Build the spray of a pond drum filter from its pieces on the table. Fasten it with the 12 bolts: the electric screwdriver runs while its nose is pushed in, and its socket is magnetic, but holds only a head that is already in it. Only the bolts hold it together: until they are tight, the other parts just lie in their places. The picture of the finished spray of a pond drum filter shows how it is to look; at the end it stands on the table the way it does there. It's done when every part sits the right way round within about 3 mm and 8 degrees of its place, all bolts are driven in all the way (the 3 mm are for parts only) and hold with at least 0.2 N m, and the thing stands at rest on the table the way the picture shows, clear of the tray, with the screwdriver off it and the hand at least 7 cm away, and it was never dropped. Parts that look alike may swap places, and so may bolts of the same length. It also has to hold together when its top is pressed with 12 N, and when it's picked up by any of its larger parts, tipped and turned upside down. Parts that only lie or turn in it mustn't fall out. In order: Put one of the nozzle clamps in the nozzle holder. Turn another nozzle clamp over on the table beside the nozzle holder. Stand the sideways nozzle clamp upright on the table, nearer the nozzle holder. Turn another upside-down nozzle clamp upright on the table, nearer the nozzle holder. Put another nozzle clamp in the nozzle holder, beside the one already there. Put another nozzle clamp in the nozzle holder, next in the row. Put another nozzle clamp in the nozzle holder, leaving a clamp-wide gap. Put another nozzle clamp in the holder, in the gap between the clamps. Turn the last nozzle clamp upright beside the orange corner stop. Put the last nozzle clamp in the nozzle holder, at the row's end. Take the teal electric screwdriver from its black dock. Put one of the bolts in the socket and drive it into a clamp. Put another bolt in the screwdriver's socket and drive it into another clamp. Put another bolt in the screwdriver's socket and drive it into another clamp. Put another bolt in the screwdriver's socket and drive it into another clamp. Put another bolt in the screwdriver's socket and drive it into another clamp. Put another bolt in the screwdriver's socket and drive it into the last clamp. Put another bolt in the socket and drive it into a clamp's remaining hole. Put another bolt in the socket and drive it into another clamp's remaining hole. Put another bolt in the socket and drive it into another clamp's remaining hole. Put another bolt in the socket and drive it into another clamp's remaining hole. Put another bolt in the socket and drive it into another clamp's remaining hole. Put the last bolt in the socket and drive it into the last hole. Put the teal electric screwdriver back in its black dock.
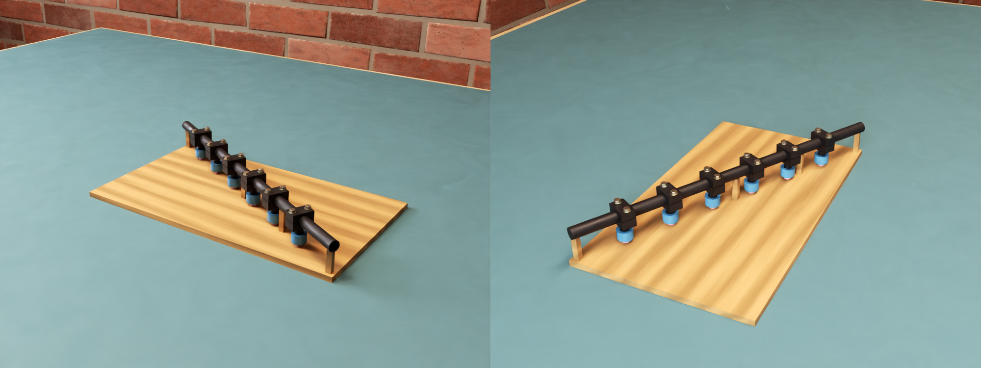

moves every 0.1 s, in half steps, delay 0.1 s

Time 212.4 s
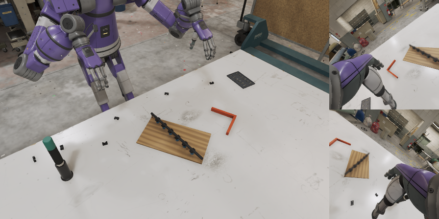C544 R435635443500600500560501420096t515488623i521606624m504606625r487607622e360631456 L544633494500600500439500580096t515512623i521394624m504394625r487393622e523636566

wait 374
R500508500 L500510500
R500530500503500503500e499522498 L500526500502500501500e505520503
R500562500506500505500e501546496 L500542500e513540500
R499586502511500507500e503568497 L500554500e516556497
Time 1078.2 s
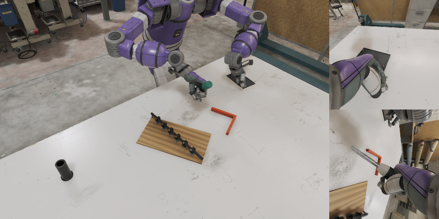C544 R543668443507567426595518526000t535564603i519537568m506537568r490534561e446624494 L614698508528587460463471412000t517460606i519447608m506455563r490457556e628625561

R577530539528476487500 L430502498491526486500e471496467
R576530537527476485500 L435502499491524486500e467484462
R574532538527476485500i502508489m500508492 L435500499492524488500
R574530538527476485500 L434500497492526488500
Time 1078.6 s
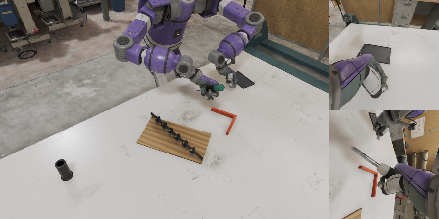C544 R560675452526578444590502544000t535564603i520537568m506537568r490534561e456627489 L599698507528581449444471423000t518460606i519447608m506455563r490457556e622625555

R575530540527476485500 L432502498494526487500
R574530538525478486500m499508493 L433502500491524486500
R577532539528476487500 L433502500491524486500
R577532539528476487500 L437506498492524488500t501494496
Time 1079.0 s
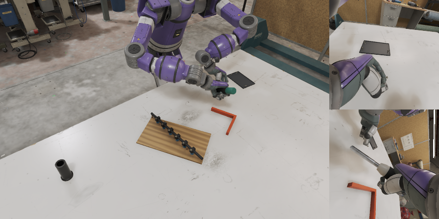C544 R577683460542584465580484557000t535564603i520537568m506536567r490534561e468635487 L585698507526575439428473436000t518459606i519447608m506455563r490457556e613626548

R579532539527476485500r499510493 L448508499495520489500
R577532539525478486500e590544514 L460512500495516491500
R570532537524480489500i501509489 L472512498496510495500
R559530534520482490500 L483512499498506499500e487516498
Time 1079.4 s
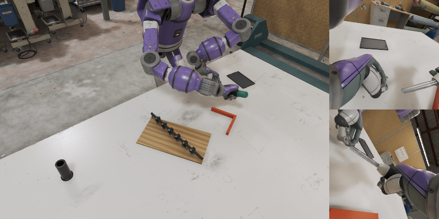C544 R594689469554583489567465565000t535564603i520537568m505537567r490534561e486646489 L575700506522571433418476448000t518459606i519447608m506455563r490457556e604628543

R542530533516484491500 L492512500
R525526528511490495500 L500508500
R509522522
R498516515502498499500
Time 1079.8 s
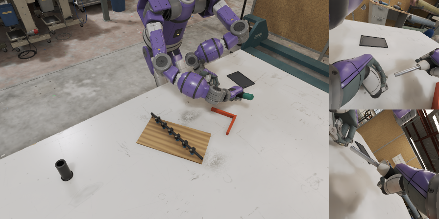C544 R602696476559580504558454567000t535564603i520537568m505537567r490534561e500652494 L573702506521570432417476449000t518459606i519447608m506455563r490457556e602631543

R495512510
R495506506
R497502503499500502500i501509489
Rm500507492
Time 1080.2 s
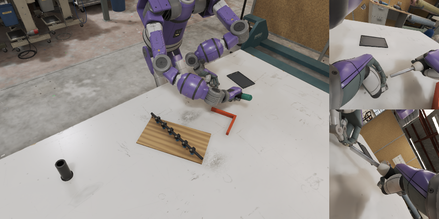C544 R601698478560580504558453567000t535564603i520537568m505537567r490534561e500654495 L573702506521570432417476449000t518459606i519447608m506455563r490457556e602631543

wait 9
Rm501508493r500510492
hold
hold
Rm500508493
hold
hold
hold
hold
Rm499508493
hold
Rr499510493
hold
hold
hold
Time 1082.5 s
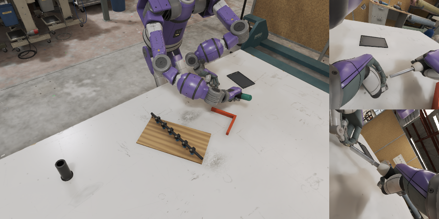C544 R601698478559581504558454567000t535564603i520537568m505537567r491534561e500654495 L573702506521570432417476449000t518459606i519447608m506455563r490457556e602631543

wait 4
Rr499509492
hold
Rm500508493
hold
hold
hold
Ri500509489 L500498500t501495497i500503499
L501496498
L503496495t501496497i500502499
L504496493r500500501
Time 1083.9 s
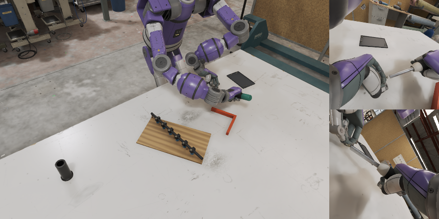C544 R601698478559581504558454567000t535564603i519537568m505537567r490534561e500654495 L573701506521570432417476449000t518459606i519447608m506455563r490457556e602631543

L504496493m500500501
Ri501508489r499510493 L503496495r500501502
L501496498m500501502
L501498498t500497498
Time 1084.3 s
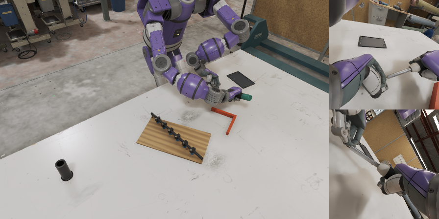C544 R601698478559581504558454567000t535564603i519537568m505537567r490534561e500654495 L574701505521570432417476449000t518459606i519447608m506455564r490458557e603630543

Rm501508492
hold
Ri502508489 L500500500502500499500m500500501r500500501
L500500500502500501500
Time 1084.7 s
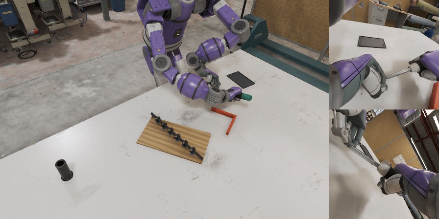C544 R601698478559581504558454567000t535564603i520537568m506537567r490534561e500654495 L574700504521570432417476449000t517459606i519447608m506456565r490458558e603630543

L500500500505502503500
R500498500500500500500 L500498500510502505500
Rm500508493 L500496500516502510500
L500496500518504511500
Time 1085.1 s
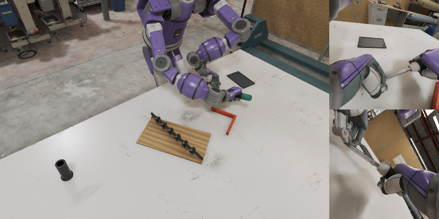C544 R601698478559581504558454567000t535564603i520537568m506537567r490534561e500654495 L574700504519574436417477449000t517459606i519447608m506456566r490458559e604629543

Rm499508493 L500498500516504510500
hold
hold
Ri501509489
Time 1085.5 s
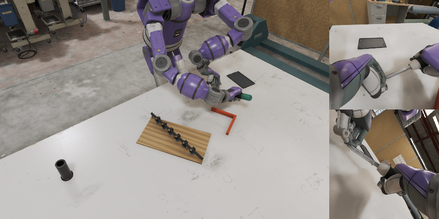C544 R601698478559580504558454567000t535564603i520537568m505537567r490534561e500654495 L574700505513581442418477448000t517459606i519447608m506456566r490458559e606627544

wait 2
L502498499
hold
Rr499509492 L501498498
hold
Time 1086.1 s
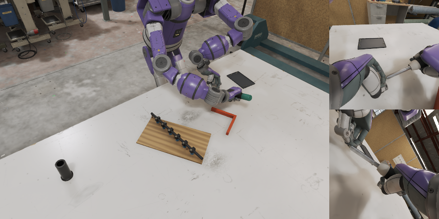C544 R601698478559580504558454567000t535564603i520537568m505537567r490534561e500654495 L574700504513581442418477448000t517459605i519446608m506456566r490458559e606627544

hold
Ri501509489 L500500500
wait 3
Rm501507492r500510492
hold
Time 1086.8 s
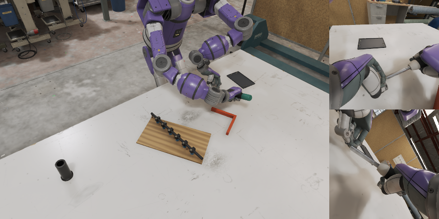C544 R601698478559580504558454567000t535564603i520537568m505537567r490534561e500654495 L574700504513581442418477448000t517459605i519446609m506456566r490458559e606627544

L502500499
hold
Rm500508493
hold
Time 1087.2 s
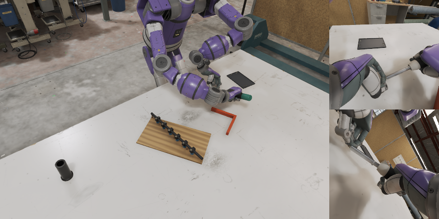C544 R601698478559580504558454567000t535564603i520537568m506536567r491534560e500654495 L575700504513581442418477448000t517459605i519446609m506456566r490458559e606627544

Rr499510493
L499500498
hold
Rm499508493 Lt501498499
L501500498502500501500t501497498i501504497
L501496498506500505500t501494497i501506496m500500499r500500499
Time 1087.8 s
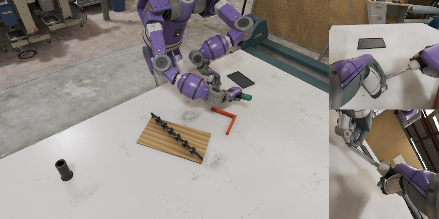C544 R601698478559581504558454567000t535564603i520537568m506536567r491534561e500654495 L574700504513581442418477448000t517459605i519446609m506456566r490458559e606627544

L501494496509500508500i501507496m500499498r500499498
L502494493t502494497
L505494490502500501500m500499498
L507494489r500500499
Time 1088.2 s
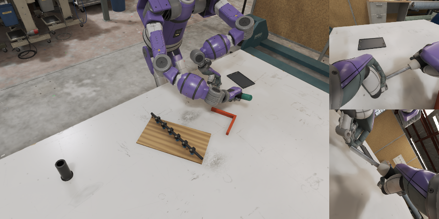C544 R601698478559581505558454567000t535564603i520537568m505537567r491534561e500654495 L574699504510584446418476447000t517459605i519446608m506455564r490457557e607626544

L507492489
hold
Rm501508493 L506494492
hold
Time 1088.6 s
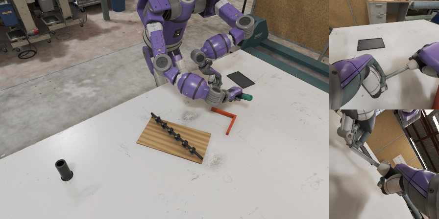C544 R601698478559581505558454567000t535564603i520537568m505537567r491534561e501653495 L575699503510584446418476447000t517459605i519446609m507455563r490457556e608625544

Lt502496499i502507496
Lt501497499m500500501
Li501507496
Lt501496498i501508495
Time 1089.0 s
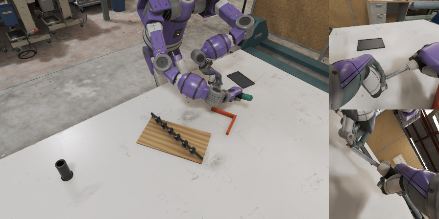C544 R601698478559581505558454567000t535564603i520537568m506537567r491534561e501653495 L575699503510584447418476447000t518457604i520447609m507455563r490457556e608625544

L503498497t501497499i501506496
L501502502t501498499m500500499
L499504504t500498500i500505497
L498506507t500499500i500504497m500501500r500500501
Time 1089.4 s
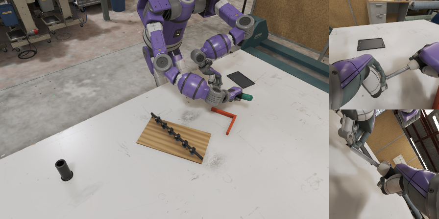C544 R601698478559581505558454567000t535564603i520537568m506537567r491534561e501653495 L575699503510584446418476447000t518457605i519447608m507455564r490457556e608625544

L498508507i501504498m500501501
Rm499508492 L496508507i501503498m500501502r500501502
L494508508m500500502
L493506511t500499500m500500502r500501502
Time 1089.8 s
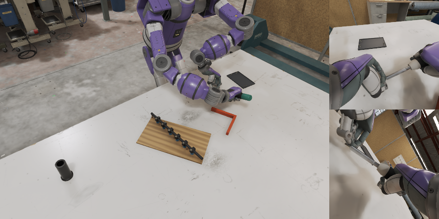C544 R601698479559581505558454567000t535564603i520537568m506537567r491534561e500654495 L574700505511584446418476447000t517458605i519447608m507456564r490457557e607626544

L491506511m500500502
L491506513
Rr499509492 L493504511r500500501
L497504505m500500501
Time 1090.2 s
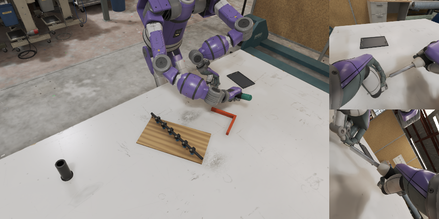C544 R601698478559580504558454567000t535564603i520537568m505536567r491534561e500654495 L573701507511584446418476447000t517458605i519447608m507456566r490458559e607628544

Rm500508493
hold
hold
Lm500500501
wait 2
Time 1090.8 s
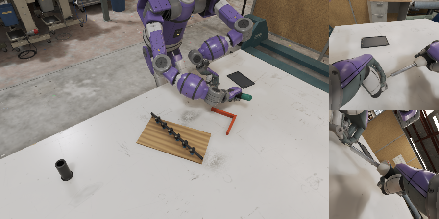C544 R601698478559580504558454567000t535564603i520537568m505536567r490534561e500654495 L572702508511584446418476447000t517458605i519447608m507456568r490458560e607628544

Lr500500501
Rm501508493
hold
hold
hold
Rm500508493
hold
Rr500510493
hold
Rm499508493
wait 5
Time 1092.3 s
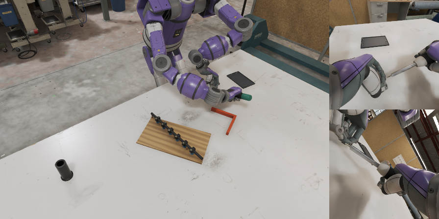C544 R601698478559580504558454567000t535564603i520537568m505537567r491534561e500654495 L572702508511584446418476447000t517458605i519447608m507456568r490458561e607628544

hold
hold
Rr499509493
hold
hold
hold
Rm500508492
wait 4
Rm501508493
hold
R501496498 L499498502t501500500i500502498
R503494495 L497494505t500503501i499498499m500500503r500501502
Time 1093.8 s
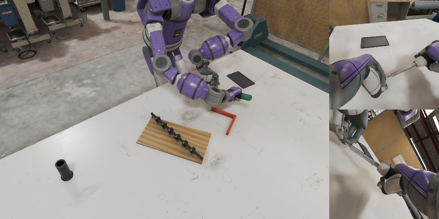C544 R601698478559580504558454567000t535564603i520537568m506537567r491534561e500654495 L572702508511584446418476447000t517458605i519447608m507456568r490458561e607628544

R502488485498502501500 L499488511502498499500t500506501i499494500m500500505r500501505
R496478474494506502500m500508493 L503484518502492501500t500507501i499494500m500500505r500501505
R484464463490512503500 L507486523504486505500
R468454457485518505500 L510490526507480508500
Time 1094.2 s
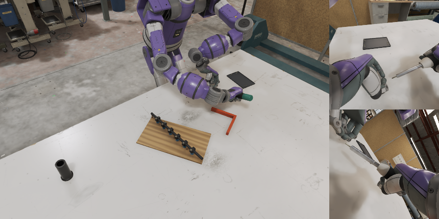C544 R601696475559581502560455567000t535564603i520537568m506537567r491534561e500652494 L572700510512584447420477445000t517463606i518443608m507456573r490460565e607627545

R454446451481522506500m499508493e424460469 L514494531511474509500
R447442449479524506500 L518496530512470511500e523502514
R444440446479526506500 L520500530512468513500e522488512
R444440448479526506500r499509492 L520500530512468511500
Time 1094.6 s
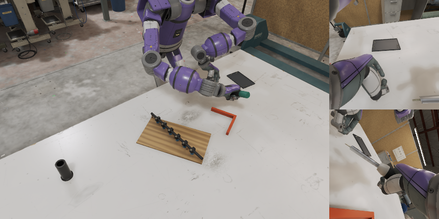C544 R592686464555582482571466562000t535564603i520537568m505537567r491534561e485645488 L576699516514588455433476430002t518466606i518441608m507456574r490460566e612628547

R444440446477526507500 L522500531512468511500
R444444448479526506500 L520500531512468513500e527496519
R444440448479528506500 L523498526512468513500e526480517
R445442450479528506500 L527498521514468510500
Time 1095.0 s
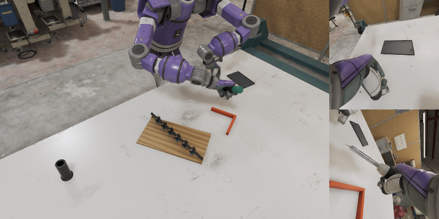C544 R580673452545579459583479551000t535564603i520537568m505537567r490534561e472634486 L580699523515593467453477415002t518466606i518441608m507456574r490460566e618627551

R446438447477528507500 L537498512514468510500e529490525
R449444449480526508500 L547500502512468513500
R446442446477526507500 L558500491512468513500
R444446448477528507500 L562502485512468511500
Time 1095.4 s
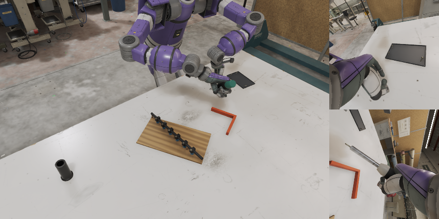C544 R568661440532573439593490536000t535564603i520537568m505537567r490534561e463624486 L587698526514597479476483404002t518466606i518441608m507456574r490460566e624624556

R441450451477528507500m500507492r499510493 L564500483512468511500
R443460459479526506500 L562500483512470511500
R439476466477528507500 L566500482512470511500
R439492477477528507500 L566502484512470511500
